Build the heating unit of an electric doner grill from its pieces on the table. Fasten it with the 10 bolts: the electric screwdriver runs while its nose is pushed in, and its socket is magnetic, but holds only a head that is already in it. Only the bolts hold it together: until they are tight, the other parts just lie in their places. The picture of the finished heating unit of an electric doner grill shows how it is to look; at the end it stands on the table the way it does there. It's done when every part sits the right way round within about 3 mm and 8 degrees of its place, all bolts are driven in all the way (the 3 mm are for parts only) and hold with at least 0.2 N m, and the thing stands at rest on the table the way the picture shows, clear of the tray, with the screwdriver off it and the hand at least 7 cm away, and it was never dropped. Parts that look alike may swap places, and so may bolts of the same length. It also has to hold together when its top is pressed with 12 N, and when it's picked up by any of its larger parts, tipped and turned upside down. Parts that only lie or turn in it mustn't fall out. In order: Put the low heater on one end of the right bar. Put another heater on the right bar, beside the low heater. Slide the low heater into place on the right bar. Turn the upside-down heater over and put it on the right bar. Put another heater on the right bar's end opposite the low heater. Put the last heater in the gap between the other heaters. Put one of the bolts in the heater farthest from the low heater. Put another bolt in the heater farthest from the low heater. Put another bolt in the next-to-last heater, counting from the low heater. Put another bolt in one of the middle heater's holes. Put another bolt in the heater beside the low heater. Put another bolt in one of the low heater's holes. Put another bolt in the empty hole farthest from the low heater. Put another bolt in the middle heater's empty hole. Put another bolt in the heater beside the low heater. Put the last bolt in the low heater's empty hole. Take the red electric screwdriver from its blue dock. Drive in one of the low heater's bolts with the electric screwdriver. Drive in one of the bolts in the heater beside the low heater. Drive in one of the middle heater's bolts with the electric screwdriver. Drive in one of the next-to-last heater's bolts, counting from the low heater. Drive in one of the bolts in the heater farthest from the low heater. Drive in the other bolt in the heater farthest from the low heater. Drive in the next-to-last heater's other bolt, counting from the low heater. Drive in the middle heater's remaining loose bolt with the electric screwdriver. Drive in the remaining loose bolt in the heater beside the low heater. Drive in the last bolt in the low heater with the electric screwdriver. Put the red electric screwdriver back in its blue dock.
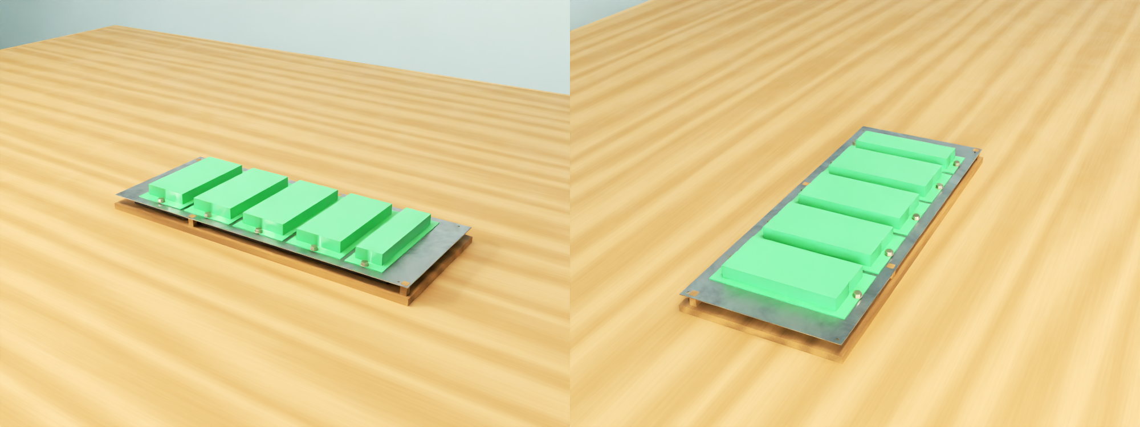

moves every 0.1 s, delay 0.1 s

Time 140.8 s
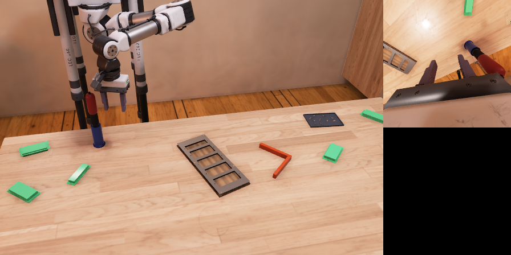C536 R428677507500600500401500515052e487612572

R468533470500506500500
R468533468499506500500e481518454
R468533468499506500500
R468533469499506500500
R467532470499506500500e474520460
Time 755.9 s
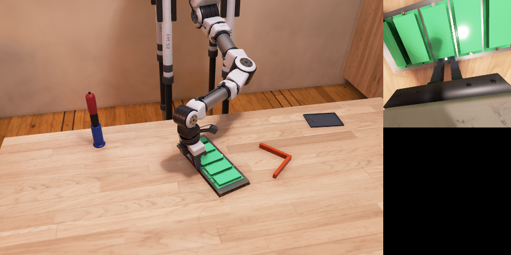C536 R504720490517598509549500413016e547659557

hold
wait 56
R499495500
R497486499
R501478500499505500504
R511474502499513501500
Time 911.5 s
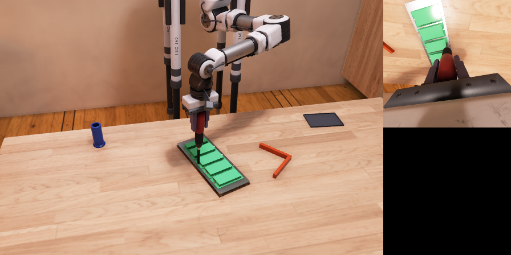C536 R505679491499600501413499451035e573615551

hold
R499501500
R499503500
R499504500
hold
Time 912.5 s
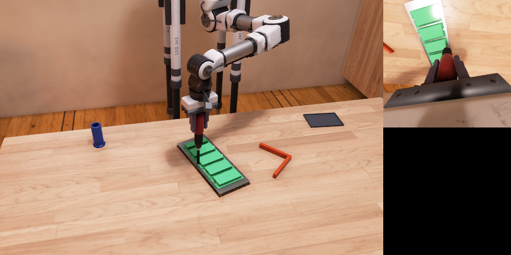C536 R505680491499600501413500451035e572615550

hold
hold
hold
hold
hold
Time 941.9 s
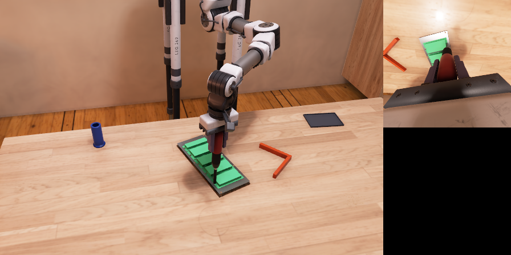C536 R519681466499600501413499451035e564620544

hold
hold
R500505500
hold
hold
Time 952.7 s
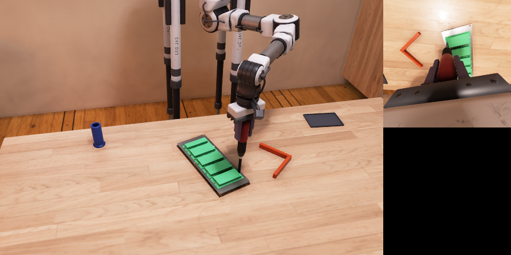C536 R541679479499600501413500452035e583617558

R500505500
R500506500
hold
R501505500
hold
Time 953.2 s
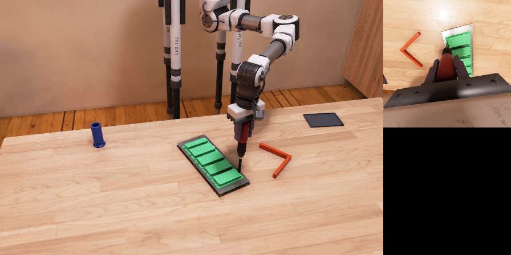C536 R541680479500600501413500452035e583618558

R500504500
hold
hold
hold
hold
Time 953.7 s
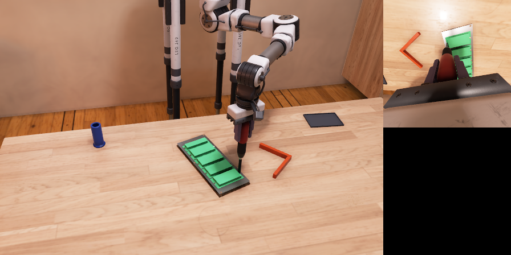C536 R541680479500600500413500452035e583618558

hold
hold
R500504500
R500505500
R500505499
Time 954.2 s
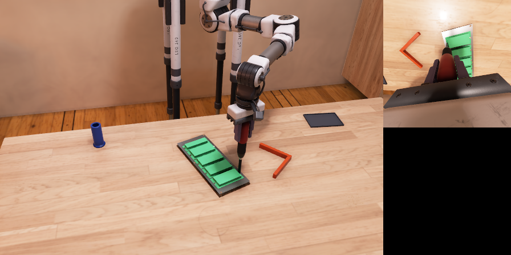C536 R541680479500600500413500452035e583618558

hold
hold
R500505500
hold
hold
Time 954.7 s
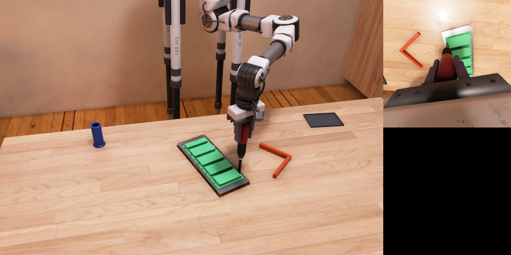C536 R541681479500600501413500451035e583618558

hold
R500504499
hold
hold
hold
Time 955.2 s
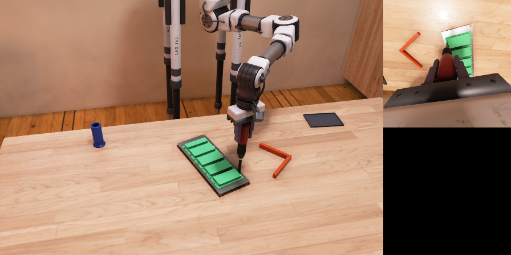C536 R541681479500600501413500451035e583618558

hold
hold
hold
hold
hold
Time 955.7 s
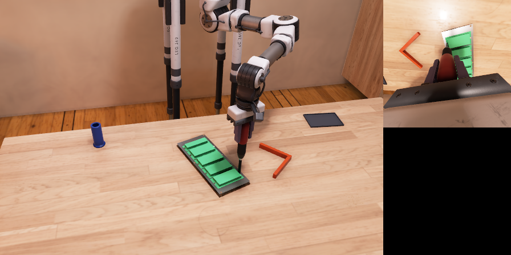C536 R541681479500600501413500451035e583618558

hold
hold
hold
hold
hold
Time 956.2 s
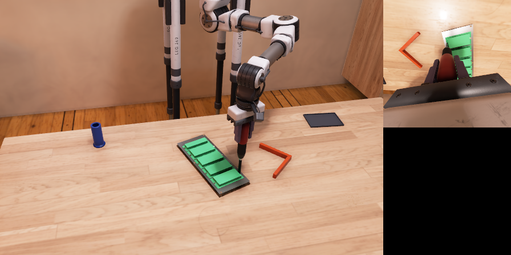C536 R541681479500600501413500451035e583618558

hold
hold
hold
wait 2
R500499500
R500492500
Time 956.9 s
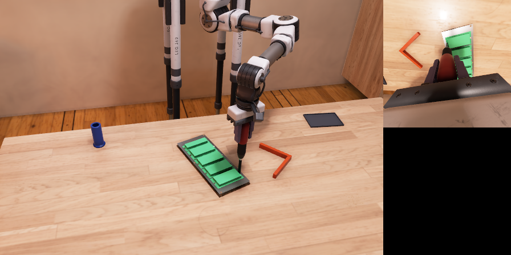C536 R541681479500600501413500451035e583618558

R499486501
R497479503
R492482514
R486490525500499501500
R486496527
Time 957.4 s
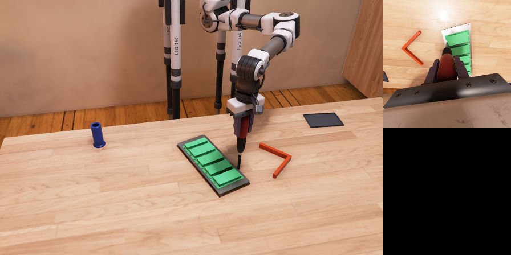C536 R539674482500600501413500451035e585614561

R489496522
R494497512
R497499505
hold
hold
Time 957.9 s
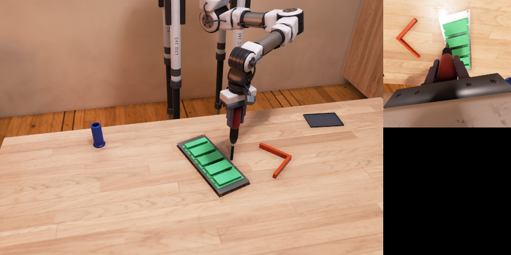C536 R535674490499600501413499451035e588613563

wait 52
R500500501
R499502505
R498505506
R499506505
R501506502
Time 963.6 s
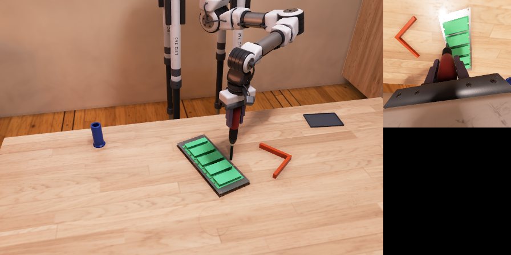C536 R534675491499600501413499451035e588614564

R501505500
R500504499
R499503499
R499502499
R499501499
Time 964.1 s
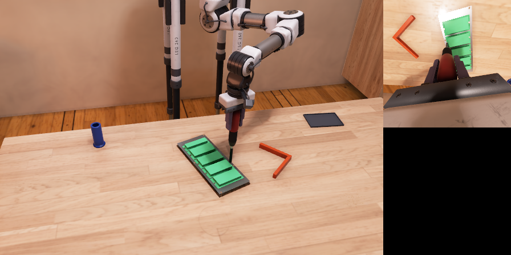C536 R534678491499600501413499451035e588615564

R499500500
R499500501
R499500501
R500500500
R500499499
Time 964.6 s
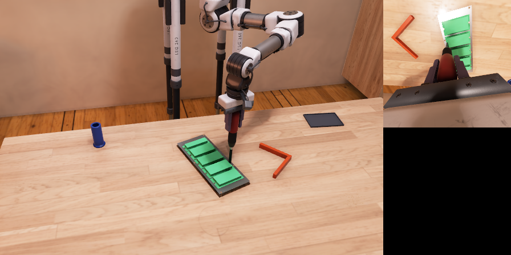C536 R534679491499600501413499451035e588615564

hold
R501500500
hold
R500501501
R500502500
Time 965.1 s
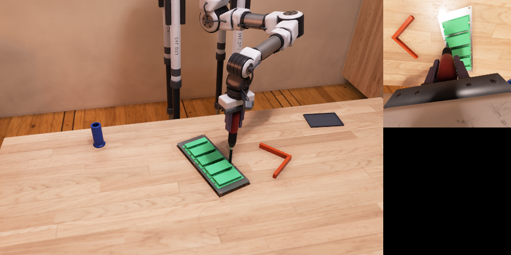C536 R534679491499600501413499451035e588616564

R500503500
R501505500
R500505500
R500505500
hold
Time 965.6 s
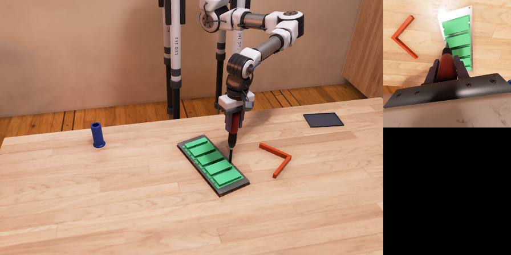C536 R534679491499600501413499451035e588616563

hold
R501504500
hold
hold
hold
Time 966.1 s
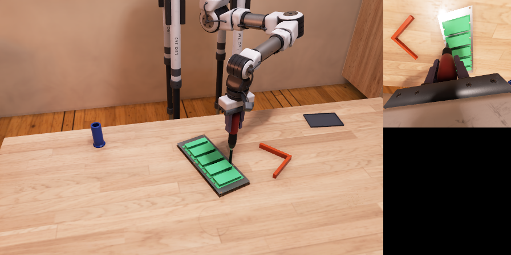C536 R534680491499600501413499451035e588616564

hold
hold
hold
R500503500
R500504500
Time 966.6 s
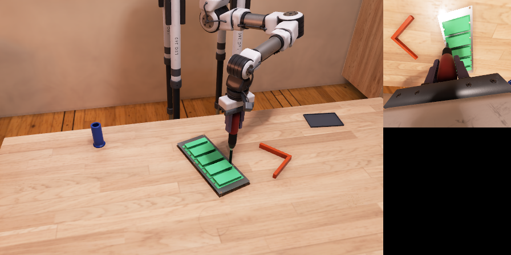C536 R534680491499600501413499451035e588616564

hold
R500505499
hold
hold
R500504501
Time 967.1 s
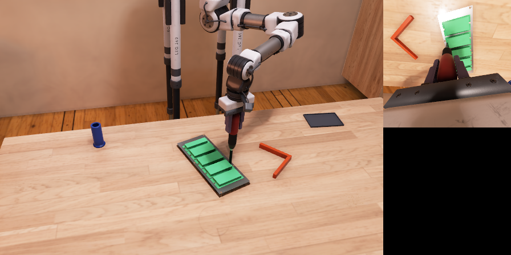C536 R534680491499600501413499451035e588616563

hold
hold
R501504500
hold
hold
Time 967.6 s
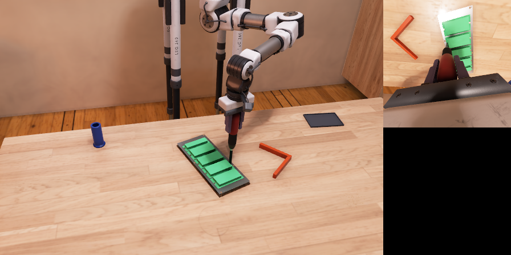C536 R534681491499600500413499451035e589617564

R500504500
hold
hold
hold
hold
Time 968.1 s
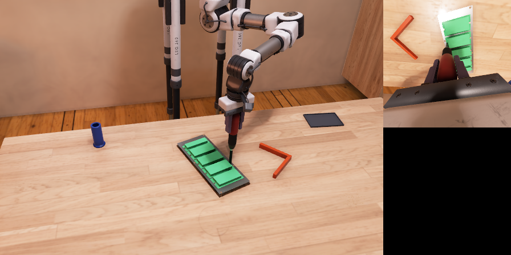C536 R534681491499600500413499451035e589617564

hold
hold
hold
hold
hold
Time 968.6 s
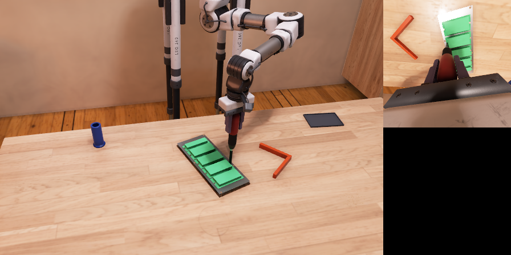C536 R534681491499600501413499450035e588617564

hold
hold
hold
hold
hold
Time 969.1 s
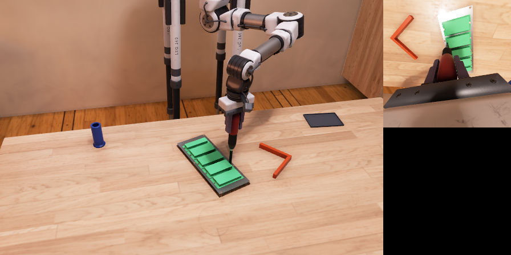C536 R534681491499600500413499451035e589617564

hold
hold
hold
hold
hold
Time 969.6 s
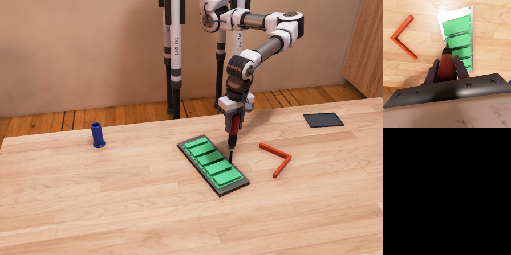C536 R534681491499600500413499451035e589617564

hold
hold
hold
hold
hold
hold
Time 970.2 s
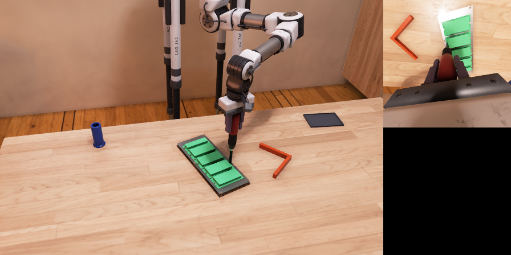C536 R534681491499600500413499451035e589617564

hold
hold
hold
hold
hold
hold
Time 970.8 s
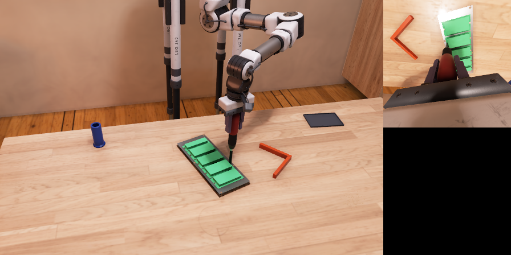C536 R534681491499600500413499451035e589617564

hold
hold
hold
hold
hold
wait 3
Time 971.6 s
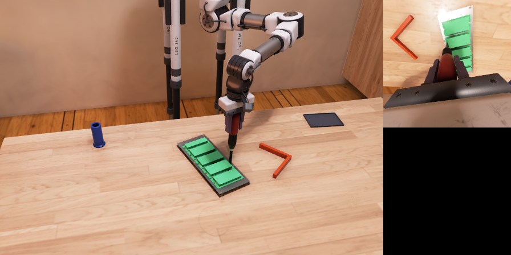C536 R534681491499600500413499451035e589617564

hold
hold
hold
R500500500
R500494500
R500487500
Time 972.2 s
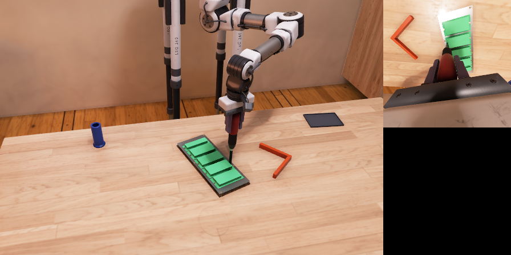C536 R534680491499600501413499451035e588616564

R499479502
R495478510
R488486522500500499500
R484493527
R486496523
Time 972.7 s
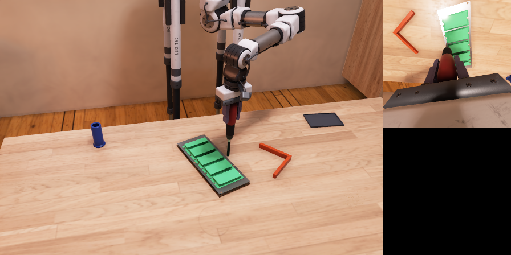C536 R530673498500600500413500451035e590611566

R492498515
hold
hold
hold
hold
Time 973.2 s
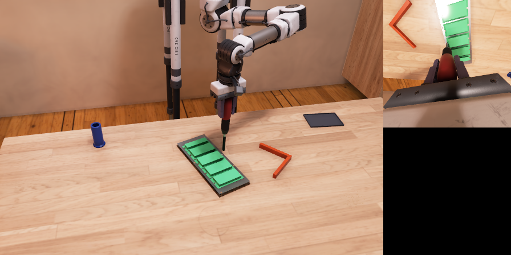C536 R528673502500600501413500451035e590611567

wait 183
R499501501
R498506503
R498510503
R500510502
R500508500
R500505500
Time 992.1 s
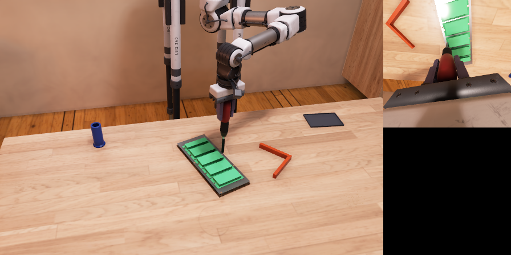C536 R528677503500600501413500451035e591613567

R499503500
R499502500
R498502500
R499503500
R499502502
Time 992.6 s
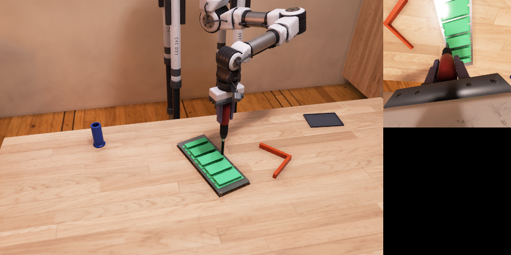C536 R527679503500600501413500451035e591614567

R499501504
R499501505
R498501504
R498501504
R497501504
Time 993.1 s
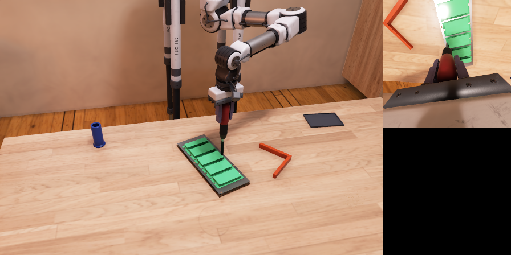C536 R527679504500600499413500451035e591613567

hold
R498500503
hold
R499500501
R500500500
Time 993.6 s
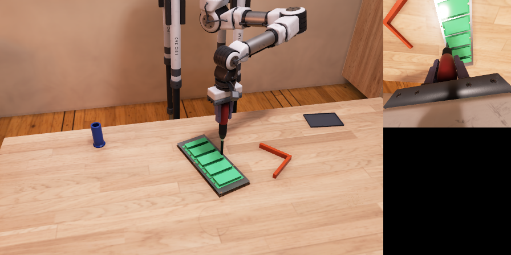C536 R527679504501600499413500451035e591613567

R500499499
R500499499
R501499499
hold
R499499500
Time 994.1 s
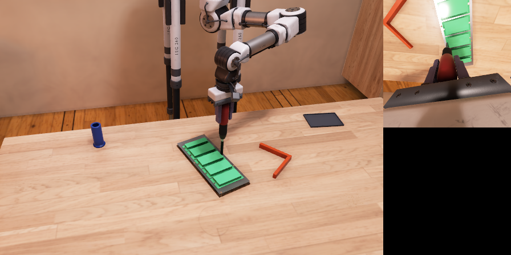C536 R527679504500600500413500451035e591614567

R498499500
R498499499
R500499499
hold
R501500500
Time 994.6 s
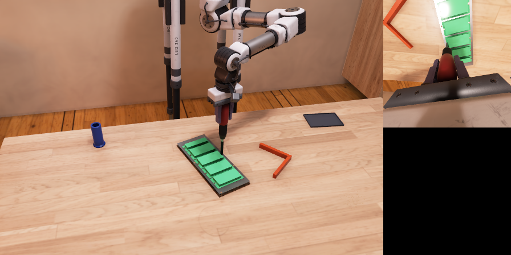C536 R527679503500600501413501451035e590614566

hold
R500501500
R499502500
R499503500
R499505500
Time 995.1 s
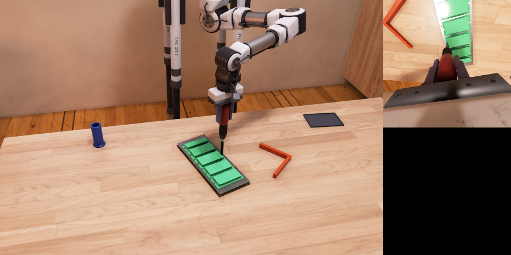C536 R527679503500600501413500451035e591614566

R500505500
R500505500
hold
hold
R499504500
